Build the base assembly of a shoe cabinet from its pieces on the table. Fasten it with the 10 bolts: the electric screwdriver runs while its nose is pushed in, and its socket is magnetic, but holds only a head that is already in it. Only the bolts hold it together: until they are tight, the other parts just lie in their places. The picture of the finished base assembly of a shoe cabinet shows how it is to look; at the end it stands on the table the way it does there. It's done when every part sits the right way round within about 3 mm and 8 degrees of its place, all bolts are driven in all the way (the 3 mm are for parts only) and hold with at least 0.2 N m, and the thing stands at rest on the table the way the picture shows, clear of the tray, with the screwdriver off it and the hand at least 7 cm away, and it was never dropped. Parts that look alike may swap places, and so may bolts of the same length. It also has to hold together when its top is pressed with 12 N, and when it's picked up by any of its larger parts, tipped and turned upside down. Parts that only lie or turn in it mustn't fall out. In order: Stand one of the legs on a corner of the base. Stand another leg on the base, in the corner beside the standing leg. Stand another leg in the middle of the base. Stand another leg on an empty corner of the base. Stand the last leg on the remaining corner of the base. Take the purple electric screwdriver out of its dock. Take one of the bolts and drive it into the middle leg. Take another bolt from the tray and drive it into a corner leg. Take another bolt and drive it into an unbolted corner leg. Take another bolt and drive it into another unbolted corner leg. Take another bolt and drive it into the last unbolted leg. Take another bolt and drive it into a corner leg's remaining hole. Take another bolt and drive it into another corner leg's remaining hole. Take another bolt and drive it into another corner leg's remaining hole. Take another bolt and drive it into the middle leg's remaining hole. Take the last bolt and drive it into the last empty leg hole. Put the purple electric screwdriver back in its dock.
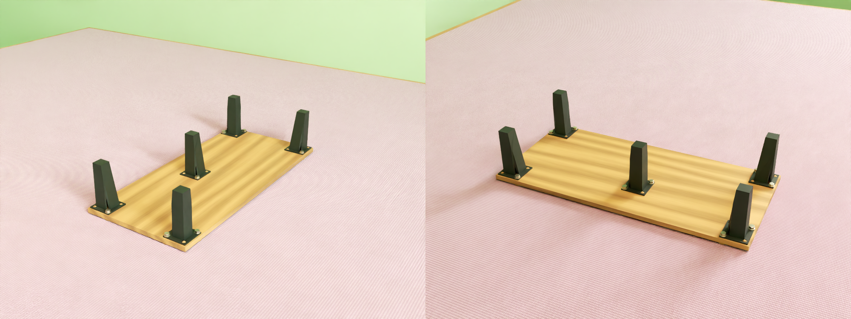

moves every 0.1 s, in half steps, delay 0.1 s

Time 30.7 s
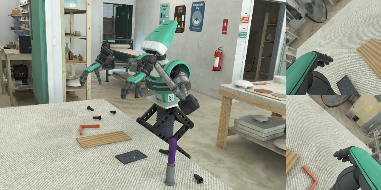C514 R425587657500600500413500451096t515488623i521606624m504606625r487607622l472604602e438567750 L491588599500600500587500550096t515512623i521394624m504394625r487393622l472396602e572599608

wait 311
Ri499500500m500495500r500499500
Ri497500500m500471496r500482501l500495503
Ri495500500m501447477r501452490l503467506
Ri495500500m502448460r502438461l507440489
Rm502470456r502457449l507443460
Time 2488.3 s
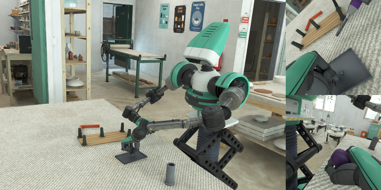C514 R529655628560580502552464422000t535563603i520535571m505536568r491533563l478532559e526618714 L495662568501600499561499421000t521456581i518452625m506457574r490460566l478461560e584589525

L500500492
L500500494
L500498496
L500498498
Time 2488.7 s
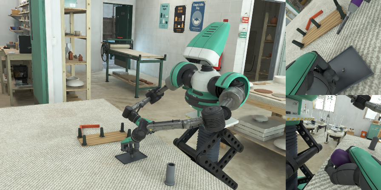C514 R529655628560580502552464422000t535563603i520535571m505536568r491533563l478532559e526618714 L495662567501600499561499421000t521456581i518452625m506457574r490460566l478461560e585590525

hold
L500490498
L500480498
L489478480
L474484453
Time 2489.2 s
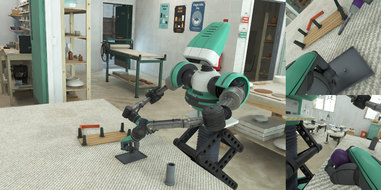C514 R529655628560580502552464422000t535563603i520535571m505536568r491533563l478532559e526618714 L495660566501600499561499421000t521456581i518452625m506457574r490460566l478461560e585589525

L464492429
L459496421
L468498435e471500523
L478496455
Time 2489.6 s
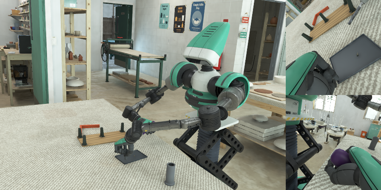C514 R529655627560580502552464422000t535563603i520535571m505536568r491533563l478532559e526618714 L487658552501600500561499421000t521456581i518452625m506457574r490460566l478461560e581590528

L489496474
hold
hold
hold
hold
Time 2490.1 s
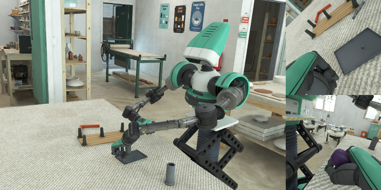C514 R529655628560580502552464422000t535563603i520535571m505536568r491533563l478532559e526618714 L485658547501600499561499421000t521456581i518452625m506457574r490460566l478461560e578590530

Rm501510490
hold
hold
hold
hold
Rm501509489
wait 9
Ri501510483
hold
hold
hold
hold
Ri502510483
hold
hold
hold
hold
hold
Rm501509488
hold
hold
hold
Rl501509491
hold
hold
Rr499511492
Rm501509489
Rl500509490
hold
hold
hold
hold
hold
hold
L502500502
L504500510
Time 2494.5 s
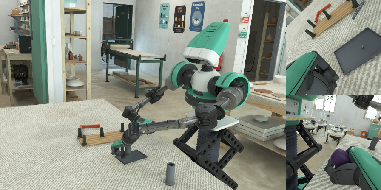C514 R529655628560580502552464422000t535563603i520535571m505536568r491533563l478532560e526618714 L485658548501600499561499421000t521456581i518452625m506457574r490460566l478461560e578590530

L509500524
L518500545
L526500565
Rl500508490 L533504577
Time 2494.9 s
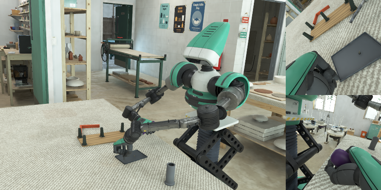C514 R529655628560580502551463422000t535563603i520535571m505536568r491533563l478532560e526618714 L488658556501600499561499421000t521456581i518452625m506457574r490460566l478461560e581589527

L535508579e516492485
L530512571
L522512557
L513514534
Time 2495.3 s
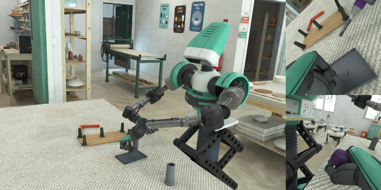C514 R529655628560580502551463422000t535563603i520535571m505536568r491533563l478532560e526618714 L494660569501600499562499421000t521456581i518452625m506457574r490460566l478461560e583588525

L506518512
L508512500
L512504498
L514500498
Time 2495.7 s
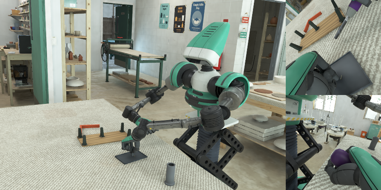C514 R529655628560580502552463422000t535563603i520535571m505536568r491533563l478532560e526618714 L496663572501600499562499421000t521456581i518452625m506457574r490460566l478461560e584590526

L514500498
L512500500
L514500502
Ri502510484 L512500504i499500500
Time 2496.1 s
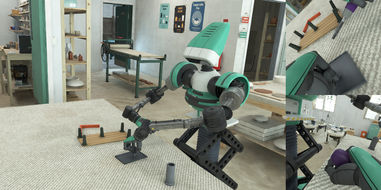C514 R529655628560580502551464422000t535563603i520535571m505536568r491533563l478532560e526618714 L498663572501600499561499421000t521456581i518452625m506457574r490460566l478461560e586589524

L512500506
L510500508
L508500510
L506500510e498492500
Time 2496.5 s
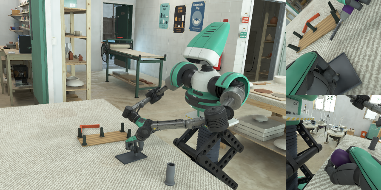C514 R529655628560580502552464422000t535563603i520535571m505536568r491533563l478532560e526618714 L501663573501600499561499421000t521456581i517452625m506457574r490460566l478461560e587589523

Rl501509490 L504500508
Rr498512493 L502500506
R500498500 L502500506
hold
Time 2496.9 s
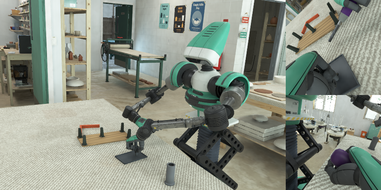C514 R529655628560580502552464422000t535563603i520535571m505536568r491533563l478532560e526618714 L501663574501600499562499421000t521456581i517453624m506457574r490460566l478461560e587588523

L500498502
L500488498
Rr499511492 L496478490
L481478465
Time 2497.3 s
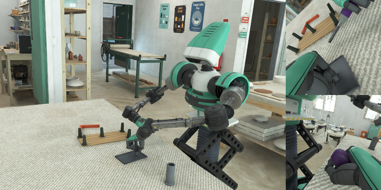C514 R529655628560580502552463422000t535563603i520535571m505536568r490533563l478532560e526618714 L501661575501600499561499421000t521456581i517452625m506457574r490460566l478461560e587588523

L466484437
L459492421
L457496417
L455498419e471506521
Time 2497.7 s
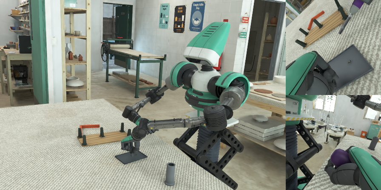C514 R529655627560580502552464422000t535563603i520535571m505536568r491533563l478532560e526618714 L494659562501600500561499421000t521456581i517452625m506457574r490460566l478461560e586588524

Rm502509489 L458496427
L466494445
L481496465
Rl500508490 L491498482
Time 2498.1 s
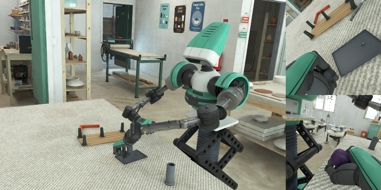C514 R529655628560580502552464422000t535563603i520535571m506536568r491533563l478532560e526618714 L486658548501600500561499421000t521456581i517452625m506457574r490460566l478461560e580590529

L498498494
hold
hold
hold
Rm501509489
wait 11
Rr499512492
hold
hold
hold
Ri501510483
hold
hold
hold
hold
hold
hold
hold
hold
Ri502510483
Rl501509489
hold
hold
Rm500510490l501509490
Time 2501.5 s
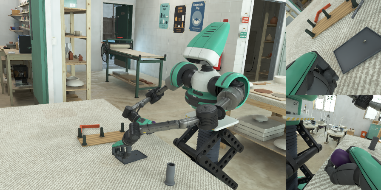C514 R529655628560580502552464422000t536563603i520535571m506536568r491533563l478532560e526618714 L486658547501600499561499421000t521456581i517452625m506457574r490460566l478461560e579590530

hold
hold
hold
hold
Rm501509489
hold
Rl500509490
hold
hold
Rm502509489
hold
hold
hold
hold
hold
hold
Rr499511492
hold
hold
Rm501509489
hold
Ri502510484
hold
hold
hold
hold
hold
hold
hold
hold
hold
hold
hold
hold
hold
Rr498512493
hold
hold
Rm501509488
Rr499511492
hold
Rl500508490
hold
hold
hold
hold
hold
hold
hold
hold
hold
hold
Ri501510483l500509490
Rm501509489
hold
hold
hold
hold
hold
hold
Rl501509490
Ri502510483
hold
hold
hold
hold
hold
hold
hold
hold
hold
hold
hold
hold
hold
Rm502509489l500509490
hold
hold
Ri502510484
hold
Rm501509489
hold
hold
hold
hold
hold
hold
Rr499511492
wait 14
Rr499512493
hold
hold
hold
hold
hold
Rr499511492
hold
hold
hold
hold
hold
hold
R502496498502498502500
R502490494506492502500i501510483
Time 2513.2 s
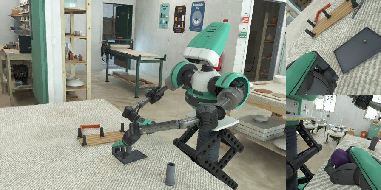C514 R529655628560580503552464422000t536563603i520535571m506536568r491533563l478532560e526618714 L486658547501600499561499421000t521456581i517452625m506457574r490460566l478461560e579590530

R504482486516486501500
R507476474526478503500
R511470468532472505500
R513468464534470509500
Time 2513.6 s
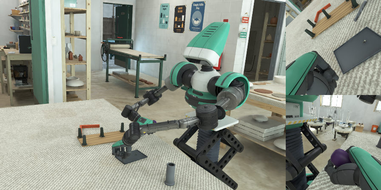C514 R530650624558578525563477426000t535563603i519535571m506536568r491533563l478532560e520619703 L486658547501600499561499421000t521456581i517452625m506457574r490460566l478461560e579590530

R513468464536468511500e457484409
R513468466534468511500e453466410
R509476468530472511500e457458417
R503490472524478509500i502510483e468464431
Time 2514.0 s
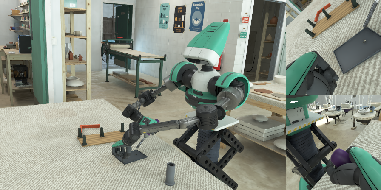C514 R532645619546572553578497437000t535563603i519535571m506536568r491533563l478532560e513616688 L486658547501600499561499421000t521456581i517452625m506457574r490460566l478461560e579590530

R499502476514486508500r498511492e480474447
R495512482504494504500e489482470
R494512490
hold
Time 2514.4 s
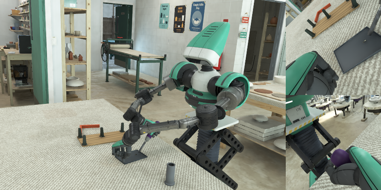C514 R531646614538567563583505444000t535563603i520535571m506536568r490533563l478532560e508610676 L486658547501600499561499421000t521456581i517452625m506457574r490460566l478461560e579590530

hold
hold
R500500500
hold
hold
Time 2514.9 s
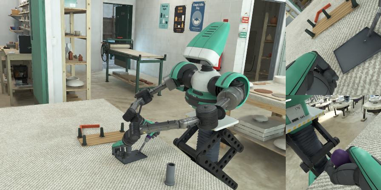C514 R531647614538568563583505444000t535563603i520535571m506536568r490533563l478532560e508610676 L486658547501600499561499421000t521456581i517452625m506457574r490460566l478461560e579590530

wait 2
R500500498m500509489r499512493e496494498
R498502496
R496504496e492488494
R496504496l500508490
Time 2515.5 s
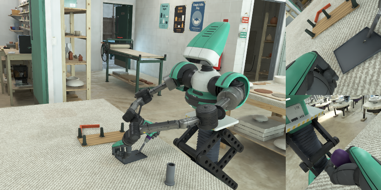C514 R530648614538568563583505444000t535563603i520535571m505536568r491533563l478532560e508609676 L486658547501600499561499421000t521456581i517452625m506457574r490460566l478461560e579590530

Rm501509489e494490496
Rr499511492
R500500500
Ri502510484
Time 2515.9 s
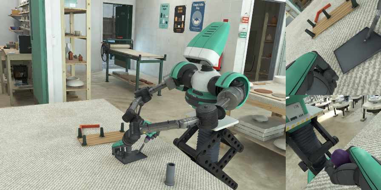C514 R530648613538568562583505444000t535563603i520535571m505536568r491533563l478532559e507607675 L486658547501600499561499421000t521456581i517452625m506457574r490460566l478461560e579590530

Rm502509489
hold
hold
hold
hold
hold
hold
hold
hold
Rl501509490
hold
hold
hold
hold
hold
hold
hold
hold
hold
hold
hold
hold
Rm501509490l500509491
hold
hold
hold
hold
Rm501509489
hold
hold
hold
hold
Rl500508490
Ri502510483
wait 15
Rm501509488
hold
hold
hold
hold
Rl501509490
hold
hold
hold
hold
hold
hold
hold
hold
Rr498512493
Rm502509489
hold
hold
hold
Rm501509489l500509490
hold
Rr499511492
hold
hold
hold
hold
hold
hold
hold
hold
hold
hold
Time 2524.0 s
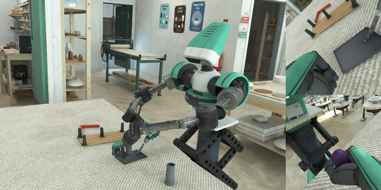C514 R530648613538568562583505444000t535563603i520535571m506536568r491533563l478532560e507607676 L486658547501600499561499421000t521456581i517452625m506457574r490460566l478461560e579590530

hold
hold
hold
hold
hold
Ri502510484
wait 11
Rl499508491
hold
hold
hold
hold
hold
Rl500509490
Rl501509490
hold
hold
hold
hold
hold
R502498498500502500500
R506494492500506500500
R506492490500506498500
R502490492500504498500
R498492494
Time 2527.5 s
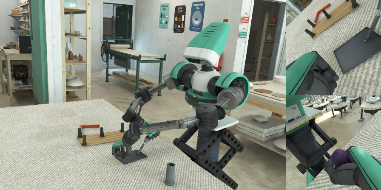C514 R531647612541568561581505441000t535563603i520535571m506536568r491533563l478532560e507607675 L486658547501600499561499421000t521456581i517452625m506457574r490460566l478461560e579590530

R496494494i501510483
R494496496
R494496496
R496498496
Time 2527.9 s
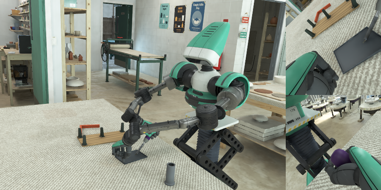C514 R530647611541567561581505441000t535563603i519535571m505536568r491533563l478532560e507607674 L486658547501600499561499421000t521456581i517452625m506457574r490460566l478461560e579590530

R498500498
R498502498
R498502498
R498502496
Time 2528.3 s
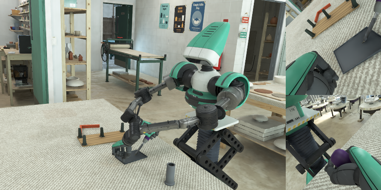C514 R529647610541567561581505441000t535563603i519535571m505536568r491533563l478532560e507607674 L486658547501600499561499421000t521456581i517452625m506457574r490460566l478461560e579590530

R498504496
R494502492i502510484
R486502486
R481502481
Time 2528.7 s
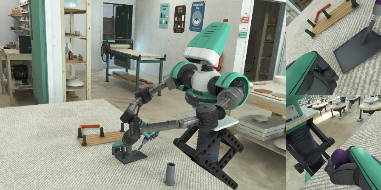C514 R528648609541568561581505441000t535563603i519535571m505536568r491533563l478532559e507607672 L486658547501600499561499421000t521456581i517452625m506457574r490460566l478461560e579590530

R479502477r499512493
R479502479
R481498481
R481498481
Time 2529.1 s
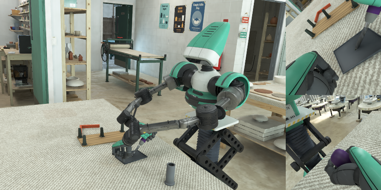C514 R523648604540568561581505441000t535563603i520535571m506536568r491533563l478532559e508606665 L486658547501600499561499421000t521456581i517452625m506457574r490460566l478461560e579590530

R481500477
R481500477
R481500479
R481500479e505484462
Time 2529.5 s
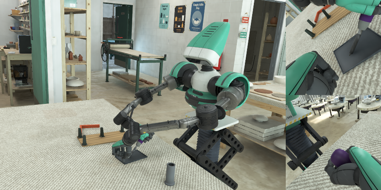C514 R519648599541568561581505441000t535563603i520535571m506536568r491533563l478532559e509604658 L486658547501600499561499421000t521456581i517452625m506457574r490460566l478461560e579590530

R483500479r499511492
R481500479e507478458
R479498479
R481498485502500500500
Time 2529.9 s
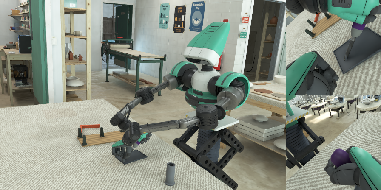C514 R515648595541568561581505441000t535563603i520535571m506536568r491533563l478532559e510600650 L486658547501600499561499421000t521456581i517452625m506457574r490460566l478461560e579590530

R492498492
Rm500509490
hold
hold
hold
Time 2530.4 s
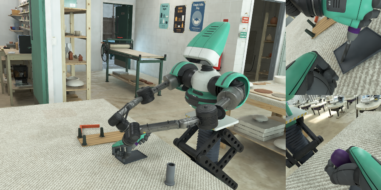C514 R514648594540568561581505441000t535563603i520535571m506536568r490533563l478532559e511599648 L486658547501600499561499421000t521456581i517452625m506457574r490460566l478461560e579590530

hold
Rm501509489
hold
hold
Rm502509489
hold
Ri502510483
hold
Rr498511492
hold
hold
hold
hold
hold
hold
hold
hold
hold
Rm501509489
hold
Rr499512493
hold
hold
hold
hold
hold
hold
Rr499511492
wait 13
Rm501509488
Rl501509491
hold
hold
hold
hold
Rl500509491
hold
hold
hold
hold
hold
hold
hold
hold
Rl500508490
hold
Rm501509489
hold
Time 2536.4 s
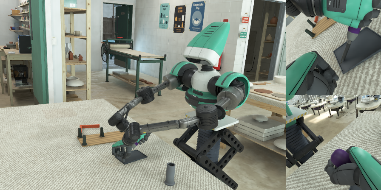C514 R514648594540568561581505441000t535563603i520535571m505536568r491533563l478532559e510599648 L486658547501600499561499421000t521456581i517452625m506457574r490460566l478461560e579590530

hold
hold
hold
hold
Rm502509489
Rr498511493
Ri502510484
hold
hold
Rm501509489
hold
Rr499511492
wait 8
R502502500500500500500
R502508502496500504500
R504514504492500508500
R506518506490500508500e487504528
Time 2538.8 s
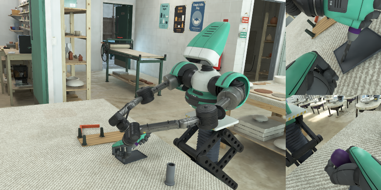C514 R514650594538571559580506441000t535563603i520535571m505536568r491533563l478532559e510600651 L486658547501600499561499421000t521456581i517452625m506457574r490460566l478461560e579590530

R506518504488500508500
R504516504490500508500l501509491
R502512502494500506500
R500506500
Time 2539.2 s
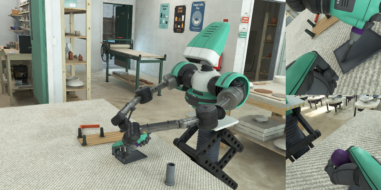C514 R515654595533577554580507441000t535563603i520535571m505536568r491533563l478532560e508601656 L486658547501600499561499421000t521456581i517452625m506457574r490460566l478461560e579590530

hold
R500500498500500498500
R500498498
hold
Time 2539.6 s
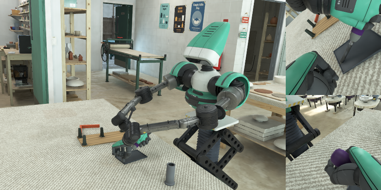C514 R514654594533578554580507440000t535563603i520535571m505536568r491533563l478532560e508601656 L486658547501600499561499421000t521456581i517452625m506457574r490460566l478461560e579590530

hold
hold
hold
Rl500509490
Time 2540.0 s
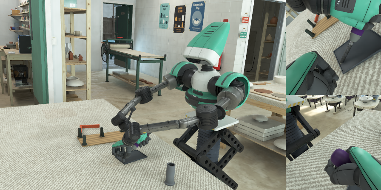C514 R514654594533577554580507440000t535563603i520535571m505536568r491533563l478532560e508601655 L486658547501600499561499421000t521456581i517452625m506457574r490460566l478461560e579590530

hold
hold
Rr499512493
hold
hold
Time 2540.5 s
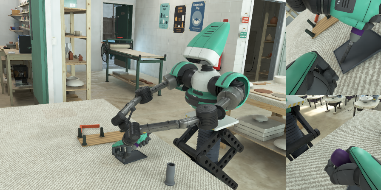C514 R514654594533577554580507441000t535563603i520535571m505536568r491533563l478532560e508601655 L486658547501600499561499421000t521456581i517452625m506457574r490460566l478461560e579590530

Ri502510483
hold
hold
hold
Rr499511492
